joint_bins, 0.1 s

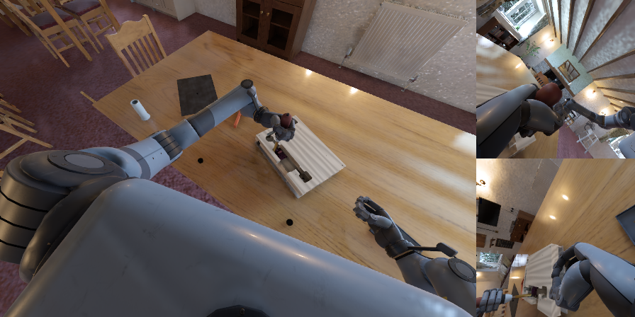R joints -49 53 11 124 132 -29 27, 359 -287 121, 36 93 1, 77 -29 -57, 0, tips 18 39 107, 24 50 109, 6 43 72, -13 41 64. L joints 32 25 -29 78 130 -88 5, 436 -19 218, -91 -42 4, -42 91 -3, 0, tips 38 -59 105, 24 -37 71, 6 -36 70, -12 -32 65. Torso joints 672. Base. Head 21 62. Camera 110 23 648, 44 17 -88, 36 -93 0

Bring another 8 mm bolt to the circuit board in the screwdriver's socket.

128 128 128 128 128 128 128 0 128 128 128 128 128 128 128 128 128 128 128 128 128 128 128 128 128 128 128 0 128 128 128 128 128 128 128 128 128 128 128 128 128 128 128 128 128 128
